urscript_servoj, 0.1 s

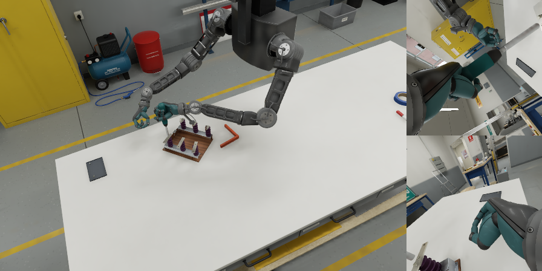R joints 30 21 -18 57 83 -42 1, 687 -194 122, 9 83 -55, 99 -12 -2, 0, tips 18 39 106, 19 51 108, 6 43 70, -10 40 62. L joints 37 18 -52 90 -7 -18 -45, 677 -38 307, 100 -1 -4, 1 100 3, 0, tips 36 -63 103, 20 -36 69, 6 -35 69, -9 -32 63. Torso joints 427. Base. Camera 1086 1089 1340, -37 -60 -71, -80 59 -8
servoj([0.5222, 0.3610, -0.3092, 0.9991, 1.4550, -0.7316, 0.0145]) # right
rq_move(255) # right
set_thumb([0.018, 0.039, 0.106]) # right
set_index([0.019, 0.051, 0.108]) # right
set_middle([0.006, 0.043, 0.070]) # right
set_ring([-0.010, 0.040, 0.062]) # right
servoj([0.6392, 0.3073, -0.9161, 1.5692, -0.1143, -0.3126, -0.7923]) # left
rq_move(255) # left
set_thumb([0.036, -0.063, 0.103]) # left
set_index([0.020, -0.036, 0.069]) # left
set_middle([0.006, -0.035, 0.069]) # left
set_ring([-0.009, -0.032, 0.063]) # left
set_torso([0.427])
set_base([0.000, 0.000, 0.0000])

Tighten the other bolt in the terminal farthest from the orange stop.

servoj([0.5235, 0.3602, -0.3090, 0.9971, 1.4556, -0.7316, 0.0127]) # right
rq_move(254) # right
set_thumb([0.018, 0.040, 0.105]) # right
set_index([0.019, 0.049, 0.107]) # right
set_middle([0.006, 0.044, 0.070]) # right
servoj([0.6368, 0.3039, -0.9201, 1.5922, -0.1138, -0.3400, -0.7921]) # left
set_thumb([0.035, -0.065, 0.102]) # left
set_index([0.022, -0.044, 0.057]) # left
set_middle([0.005, -0.047, 0.060]) # left
set_ring([-0.010, -0.040, 0.054]) # left
set_base([0.000, 0.000, -0.0001])
